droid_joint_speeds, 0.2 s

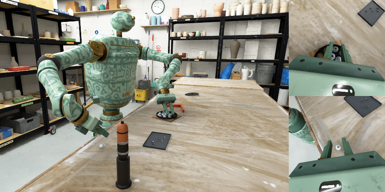R joints 40 80 -54 65 -70 94 -142, 402 -513 62, 12 70 -71, 98 -17 0, 32. L joints 92 13 -118 101 36 -51 -83, 508 -69 42, 52 -48 -71, -68 -73 0, 25. Torso joints 268. Base. Camera 919 -1040 385, -50 83 -23, 86 52 0

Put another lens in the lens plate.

[-0.04, -0.08, -0.02, -0.12, 0.00, -0.01, -0.09, 0.71, 0.00, 0.00, 0.00, 0.00, 0.00, 0.00, 0.00, 0.77, 0.000, 0.000, 0.000, 0.00]
